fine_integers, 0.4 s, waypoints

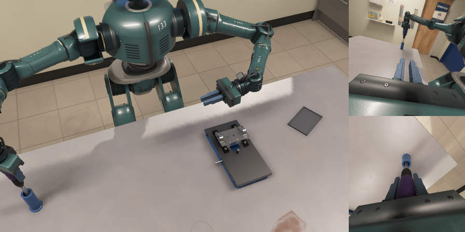R 451 -554 211, -5 5 -100, -63 -78 -1, 34. L 388 134 248, 4 -99 -9, -100 -4 0, 13. Base. Camera 1119 -256 1091, -62 23 -75, 35 94 0
45053,-55411,21140,-29329,10343,1062,3449,38846,13381,24831,13104,-12564,11886,1311,0,0,0

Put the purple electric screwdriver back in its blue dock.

45053,-55411,17640,-29455,10152,984,0,38893,13415,24760,13082,-12541,11913,1311,1,-44,-2
